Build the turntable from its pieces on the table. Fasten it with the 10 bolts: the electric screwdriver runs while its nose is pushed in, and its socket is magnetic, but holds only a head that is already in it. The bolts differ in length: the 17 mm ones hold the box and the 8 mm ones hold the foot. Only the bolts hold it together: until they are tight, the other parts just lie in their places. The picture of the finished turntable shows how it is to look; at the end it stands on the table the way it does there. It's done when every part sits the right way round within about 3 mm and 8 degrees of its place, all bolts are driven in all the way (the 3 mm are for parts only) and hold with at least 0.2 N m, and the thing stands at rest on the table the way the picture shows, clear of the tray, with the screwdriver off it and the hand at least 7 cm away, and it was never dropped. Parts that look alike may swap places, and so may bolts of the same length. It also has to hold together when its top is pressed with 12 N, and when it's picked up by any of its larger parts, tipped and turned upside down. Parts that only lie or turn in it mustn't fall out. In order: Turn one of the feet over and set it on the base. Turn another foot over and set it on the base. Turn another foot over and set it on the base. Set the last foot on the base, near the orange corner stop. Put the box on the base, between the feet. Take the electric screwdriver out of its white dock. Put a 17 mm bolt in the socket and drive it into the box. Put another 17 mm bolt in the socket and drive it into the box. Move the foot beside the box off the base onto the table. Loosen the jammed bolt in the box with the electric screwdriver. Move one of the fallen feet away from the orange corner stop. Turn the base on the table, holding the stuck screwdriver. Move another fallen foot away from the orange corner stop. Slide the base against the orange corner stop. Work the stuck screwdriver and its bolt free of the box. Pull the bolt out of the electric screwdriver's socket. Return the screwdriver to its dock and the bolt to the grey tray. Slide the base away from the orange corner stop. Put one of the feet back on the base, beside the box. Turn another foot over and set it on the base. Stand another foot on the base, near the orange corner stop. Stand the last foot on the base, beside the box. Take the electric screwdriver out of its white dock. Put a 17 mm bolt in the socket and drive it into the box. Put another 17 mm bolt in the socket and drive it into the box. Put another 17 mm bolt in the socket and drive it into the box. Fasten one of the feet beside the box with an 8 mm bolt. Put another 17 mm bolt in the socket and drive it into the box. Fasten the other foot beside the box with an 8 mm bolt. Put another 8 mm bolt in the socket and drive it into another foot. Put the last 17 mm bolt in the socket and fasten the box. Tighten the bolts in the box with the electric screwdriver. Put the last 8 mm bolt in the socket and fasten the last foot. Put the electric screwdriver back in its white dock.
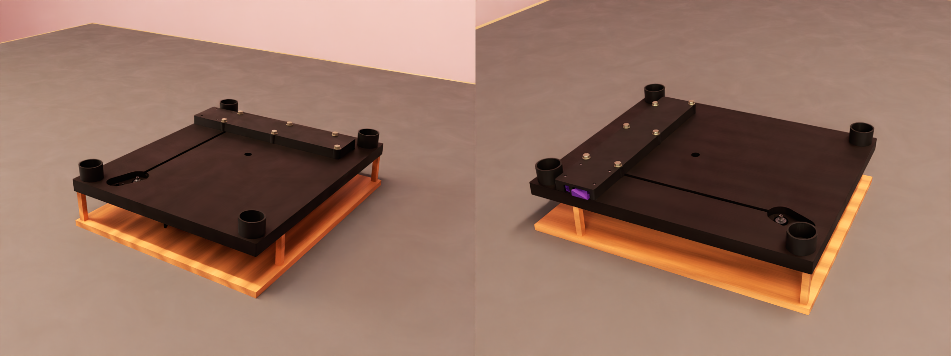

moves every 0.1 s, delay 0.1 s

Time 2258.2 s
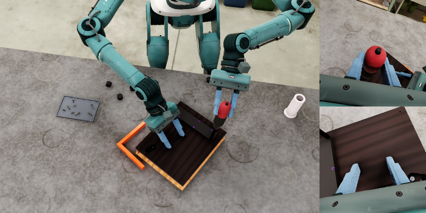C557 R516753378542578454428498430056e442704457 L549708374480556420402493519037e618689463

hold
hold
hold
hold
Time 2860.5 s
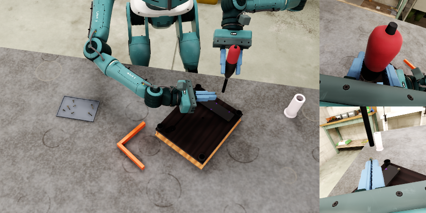C557 R551735413599514509510498400002e445729458 L556695403493550414400500508034e621689487

L500501500
R500499500
hold
hold
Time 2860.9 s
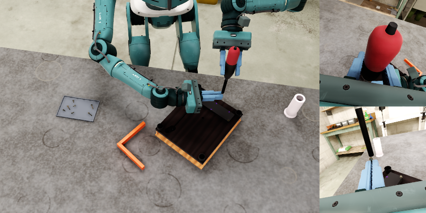C557 R555734413599509508508500400002e448730458 L556696403493550414400500509034e621690487

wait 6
L500500501
L499502502
L499502502
hold
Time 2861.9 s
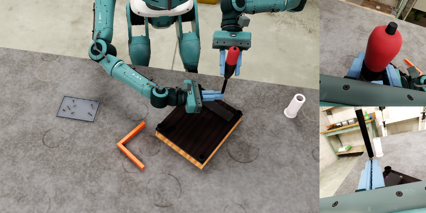C557 R555734413599509508508500400002e448730458 L556696403493550414400500509034e621690487

L501500501
L501501501
L500502501
R500500500 L500502500
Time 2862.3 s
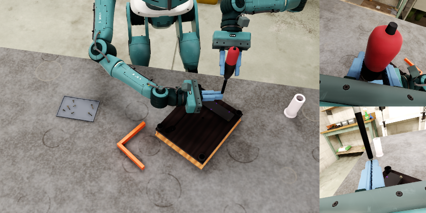C557 R555734413599509508508500400002e448730458 L556697404493550414400500508034e622691487

L500502500
hold
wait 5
L500502500
L500505501
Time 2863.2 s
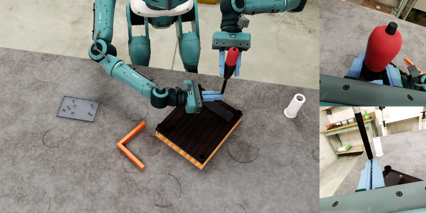C557 R555734413599510508508500400002e448730458 L556697404493550414400500508034e622691487

L499507501
L499507501
L499507501
L500506500
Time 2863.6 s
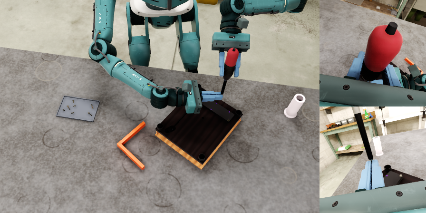C557 R555735413599510508508500400002e448730458 L556699404493549413400500508034e622692488

R500497500500500497500 L500505500
R501497500501500492500
R501498500501500491500
R501498500500500493500 L500500501
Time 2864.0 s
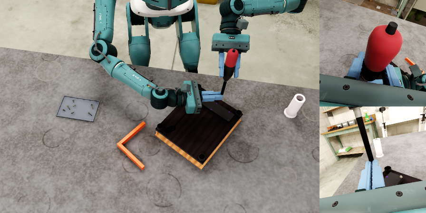C557 R555735413600504508508500400002e449734460 L556699404493549413400501508034e622692488

L500497501
hold
hold
hold
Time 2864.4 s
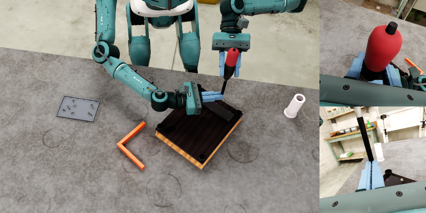C557 R555734413600500508508499400001e450735460 L556699404493549413400500508034e622692488

hold
hold
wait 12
R500499500500501500514
R500499500500501500510
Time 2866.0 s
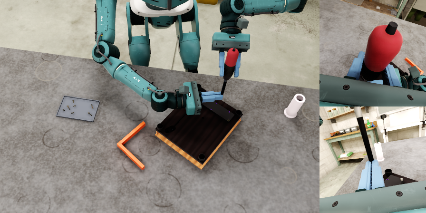C557 R555734413600500508508499400001e450735461 L556699404493549413400501508034e622692488

hold
R500499501
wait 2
L500499500
R492500500 L500492500
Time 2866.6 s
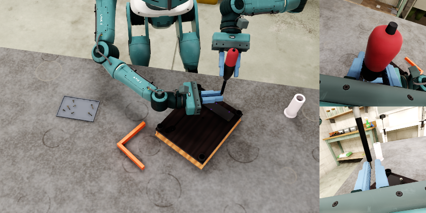C557 R555734412600500507507499400011e450735461 L556699404493550414400500508034e622691488

R481500498500500501500 L501482499
R477506491498504508500 L508490496499498500500
R482510483495510517500 L519511491499496501500
R488513479493514523500 L524526488500496501500
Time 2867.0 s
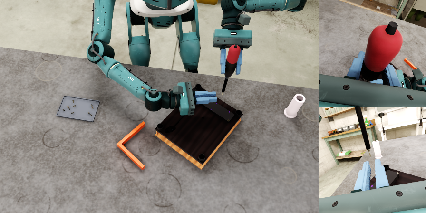C557 R548736410600509502502498400011e440731459 L558696403495550413400500506034e623692488

R493513478492515526500 L520529489500496500500
R494512478492516527500e494438484 L512525493
R494512478492517526500 L505518498500499500500
R493512478492517526500 L501512501
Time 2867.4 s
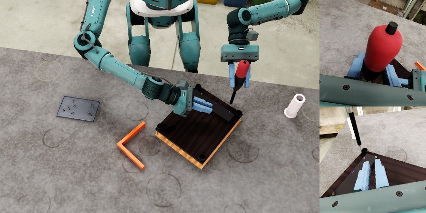C557 R546741402589540481486485402011e437714454 L566707398498550413400500502034e624696490

R493512478492516526500 L500508501
R494511478494514522500 L500505500
R498513480496511516500 L500505500
R504515485497506509500 L499506500
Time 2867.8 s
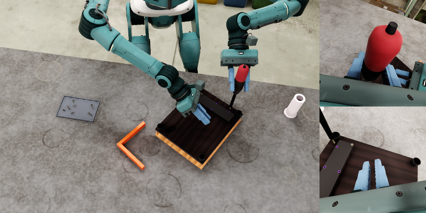C557 R543746391560566455472465411011e452686452 L566712399499550413400500501034e625699491

R508515490 L500505501
R507512495 L500503501
R504508498
R501507499
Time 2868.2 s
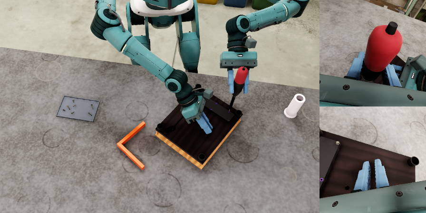C557 R546752387555568452471461412011e458690452 L566714399499550413400500502034e625699491

R500508500
R500509500
hold
hold
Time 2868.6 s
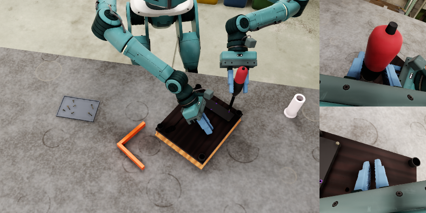C557 R546752387555568451470461413011e458690452 L566714399499550413400500502034e625699491

hold
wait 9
L501502499
L501503498
L501503498
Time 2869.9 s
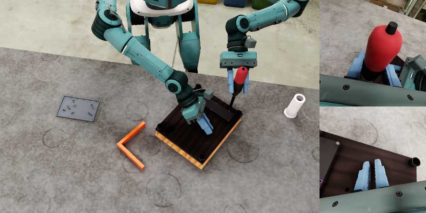C557 R546752387555568451470461413011e458690452 L566714399499550413400500501034e625700491

hold
L500502499
L500503499
L500503499
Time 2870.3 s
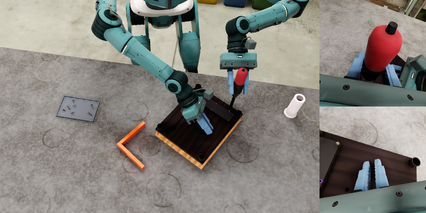C557 R546752387555568451470461413011e458690452 L566715398499550413400500501034e625700491

L500502499
L501502499
L501503499
hold
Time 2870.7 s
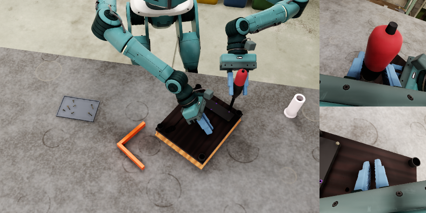C557 R546752387555568451470461413011e458690452 L566716398499550413400500502034e625701491

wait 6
L500501500
L500503500
L500505500
L500504499
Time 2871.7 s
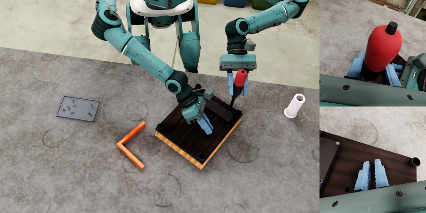C557 R546752387555568451470461413011e458690452 L566717398499550413400500501034e625701491

L500504499
L500505499
L501507499
L501509499
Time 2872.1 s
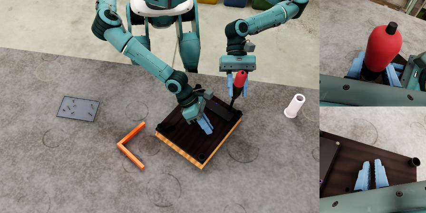C557 R546752387555568451470461413011e458690452 L566718398499550413400500502034e625702491

L501509499e501500501
hold
hold
hold
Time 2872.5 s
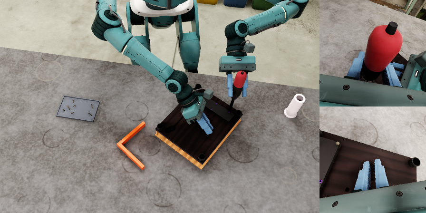C557 R546752387555567451470461413011e458691452 L566719399499549413400500502034e625701491

hold
hold
hold
hold
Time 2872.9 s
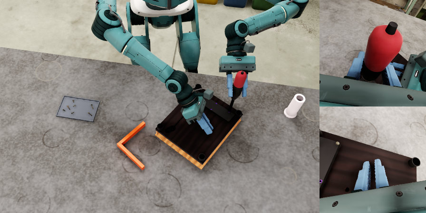C557 R546752387555567451470461413011e458691452 L566719399499549413400500502034e625701491

hold
L501507499
hold
hold
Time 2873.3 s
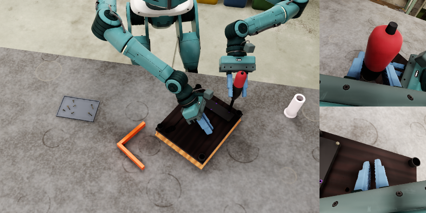C557 R546752387555567451470461413011e458691452 L566719399499549413400500502034e625701491

L500507498
hold
hold
hold
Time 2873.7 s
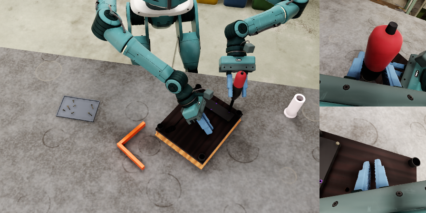C557 R546752387555567451470461413011e458691452 L566719399499549413400500501034e625702491

hold
L501507499
hold
hold
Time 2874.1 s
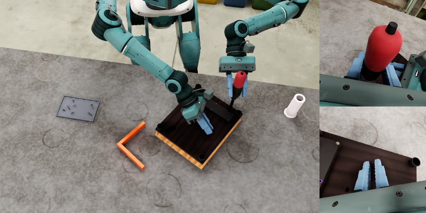C557 R546752387555567451470461413011e458691452 L566719399499549413400500501034e625702491

hold
hold
hold
L501507499
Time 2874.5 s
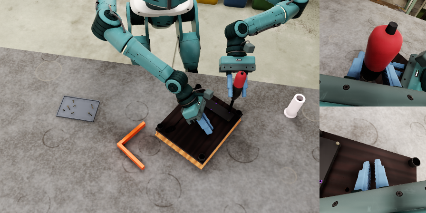C557 R546752387555567451470461413011e458691452 L566719399499549413400500501034e625702491

hold
L501507498
hold
hold
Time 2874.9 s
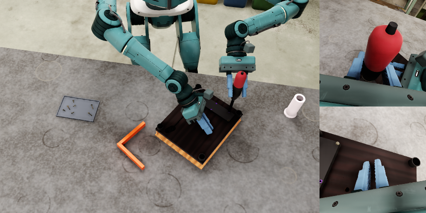C557 R546752387555567451470461413011e458691452 L566719399499549413400500502034e626702492

L501507499
hold
L501508499
hold
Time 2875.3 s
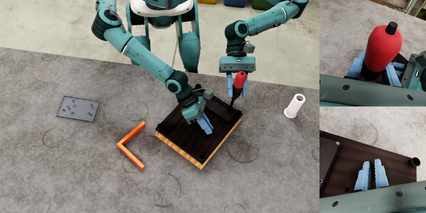C557 R546752387555567451470461413011e458691452 L566720399499549413400500502034e626702492

hold
hold
hold
hold
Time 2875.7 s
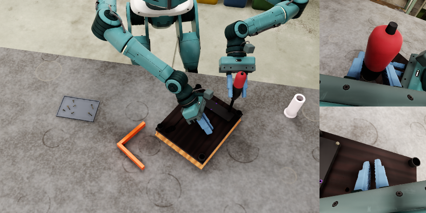C557 R546752387555567451470461413011e458691452 L566720399499549413400500502034e626702492

hold
hold
hold
hold
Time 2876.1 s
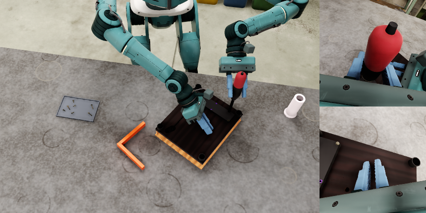C557 R546752387555567451470461413011e458691452 L566720399499549413400500502034e626702492

L501508499
hold
L501507498
hold
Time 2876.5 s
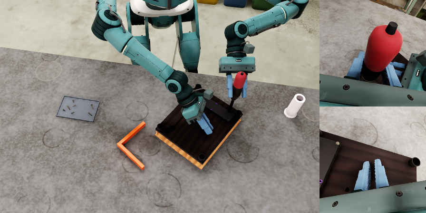C557 R546752387555567451470461413011e458691452 L566720399499549413400500502034e626702492

hold
L500507499
hold
hold
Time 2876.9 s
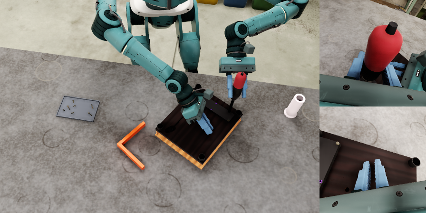C557 R546752387555567451470461413011e458691452 L566720399499549413400500501034e625702491

hold
hold
hold
hold
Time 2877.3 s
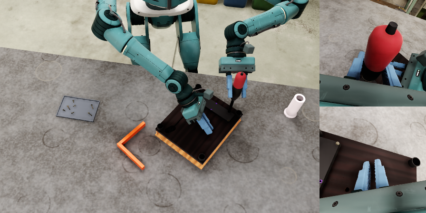C557 R546752387555567451470461413011e458691452 L566720399499549413400500501034e625702491

hold
L501507499
hold
hold
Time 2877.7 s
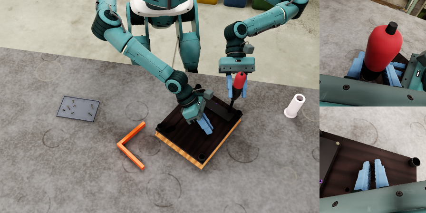C557 R546752387555567451470461413011e458691452 L566720399499549413400500501034e626702492

hold
hold
hold
hold
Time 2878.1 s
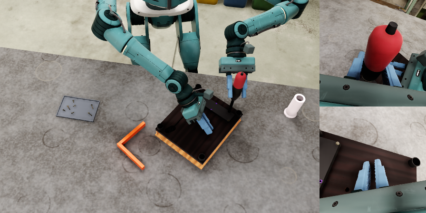C557 R546752387555567451470461413011e458691452 L566720399499549413400500501034e626702492

hold
hold
hold
hold
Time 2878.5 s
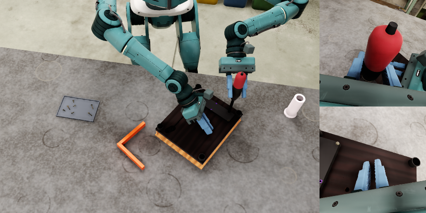C557 R546752387555567451470461413011e458691452 L566720399499549413400500501034e626702492

hold
hold
hold
hold
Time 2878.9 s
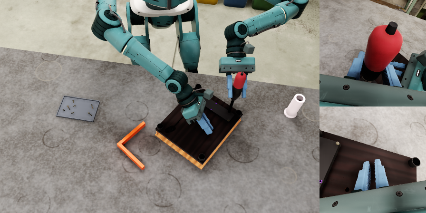C557 R546752387555567451470461413011e458691452 L566720399499549413400500501034e626702492

hold
hold
hold
hold
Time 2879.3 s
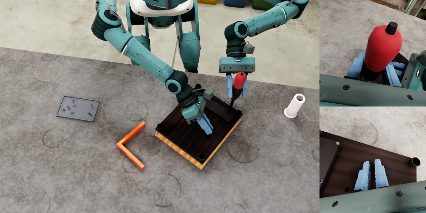C557 R546752387555567451470461413011e458691452 L566720399499549413400500501034e626702492

hold
hold
hold
hold
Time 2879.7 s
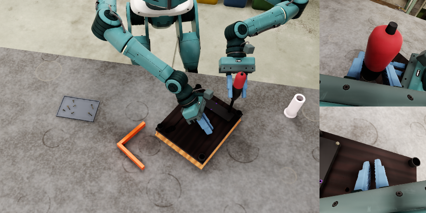C557 R546752387555567451470461413011e458691452 L566720399499549413400500501034e626702492

hold
hold
hold
hold
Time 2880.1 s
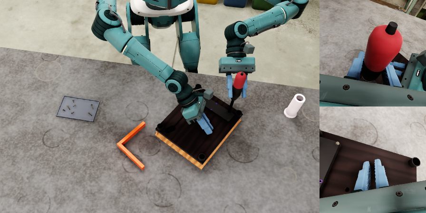C557 R546752387555567451470461413011e458691452 L566720399499549413400500501034e626702492

hold
hold
hold
hold
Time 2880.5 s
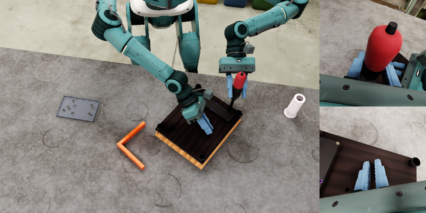C557 R546752387555567451470461413011e458691452 L566720399499549413400500501034e626702492

hold
hold
hold
hold
